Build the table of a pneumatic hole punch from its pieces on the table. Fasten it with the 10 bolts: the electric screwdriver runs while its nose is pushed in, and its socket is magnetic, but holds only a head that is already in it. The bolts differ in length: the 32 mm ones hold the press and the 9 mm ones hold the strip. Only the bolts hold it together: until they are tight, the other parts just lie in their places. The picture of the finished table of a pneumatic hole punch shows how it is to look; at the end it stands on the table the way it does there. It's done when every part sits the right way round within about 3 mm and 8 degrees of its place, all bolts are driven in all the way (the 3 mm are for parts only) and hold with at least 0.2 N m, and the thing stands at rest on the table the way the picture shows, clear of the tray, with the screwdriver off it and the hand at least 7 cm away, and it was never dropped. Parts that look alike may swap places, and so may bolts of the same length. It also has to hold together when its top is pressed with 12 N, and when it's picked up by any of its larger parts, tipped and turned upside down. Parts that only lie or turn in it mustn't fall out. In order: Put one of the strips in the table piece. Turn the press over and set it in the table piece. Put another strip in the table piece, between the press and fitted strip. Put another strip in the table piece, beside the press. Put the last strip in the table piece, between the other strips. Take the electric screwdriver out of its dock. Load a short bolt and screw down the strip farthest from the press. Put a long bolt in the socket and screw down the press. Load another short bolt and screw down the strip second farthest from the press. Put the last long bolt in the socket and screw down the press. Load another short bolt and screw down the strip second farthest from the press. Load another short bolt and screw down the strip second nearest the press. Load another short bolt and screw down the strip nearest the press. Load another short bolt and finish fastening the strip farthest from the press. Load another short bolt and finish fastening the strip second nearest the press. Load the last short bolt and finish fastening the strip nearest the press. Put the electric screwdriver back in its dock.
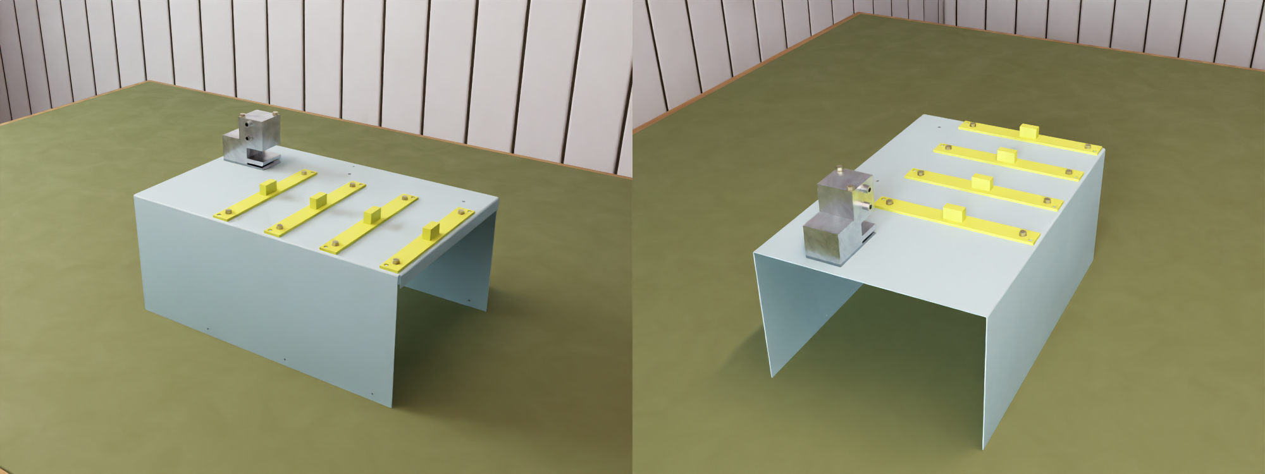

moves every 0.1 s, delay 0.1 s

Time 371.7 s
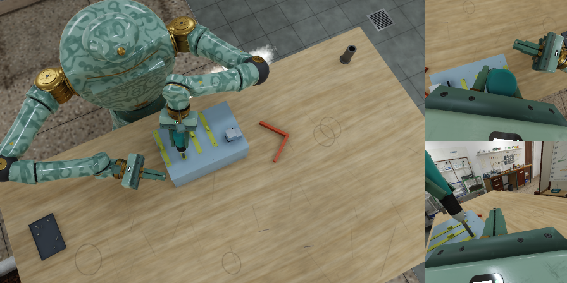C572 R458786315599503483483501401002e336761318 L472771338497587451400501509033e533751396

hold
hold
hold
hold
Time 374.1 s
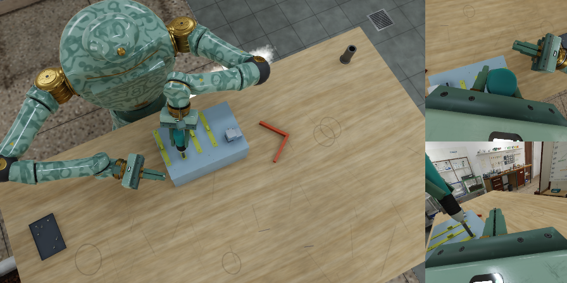C572 R458786315599503483483501401002e336761318 L472771339496585447400501508033e534752397

hold
hold
hold
L500500502
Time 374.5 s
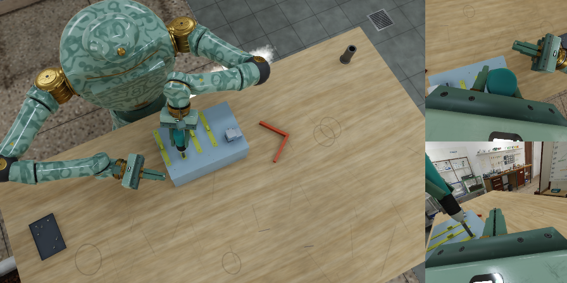C572 R458786315599503483483501401002e336761318 L472771339496585447400501508033e534752397

hold
hold
hold
hold
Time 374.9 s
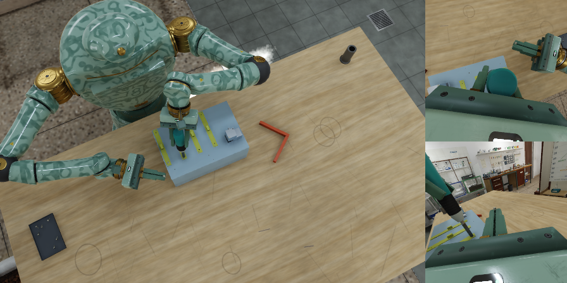C572 R458786315599503483483501401002e336761318 L472771339496585447400501509033e534752397

hold
hold
L500499502
hold
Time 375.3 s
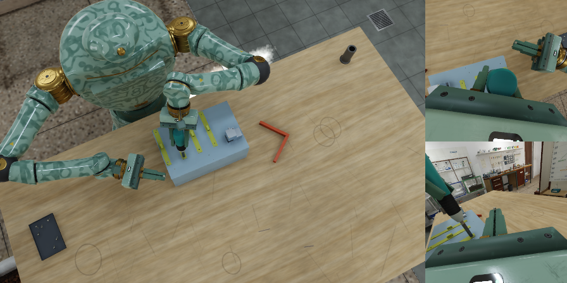C572 R458786315599503483483501401002e336761318 L472771339496585448400501509033e534752397

hold
hold
hold
hold
